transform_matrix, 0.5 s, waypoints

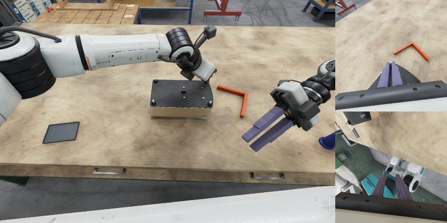R 292 -252 891, -41 76 -50, -45 -65 -62, 30. L 570 -191 874, 39 -50 -77, -79 -62 1, 6. Base. Head -5 55. Camera 142 -7 1275, 58 -5 -82, -9 -100 0
right matrix: 0.797 -0.446 -0.407 0.292 0.028 -0.646 0.763 -0.252 -0.603 -0.619 -0.502 0.891; gripper: 0.030
left matrix: 0.483 -0.786 0.386 0.570 -0.605 -0.618 -0.502 -0.191 0.633 0.009 -0.774 0.874; gripper: 0.006
base: 0.000 0.000 0.000
head: -0.091 0.953

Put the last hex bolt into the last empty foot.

right matrix: 0.797 -0.446 -0.406 0.292 0.027 -0.646 0.763 -0.252 -0.603 -0.619 -0.503 0.891
left matrix: 0.483 -0.786 0.386 0.570 -0.605 -0.618 -0.502 -0.192 0.633 0.009 -0.774 0.872; gripper: 0.000
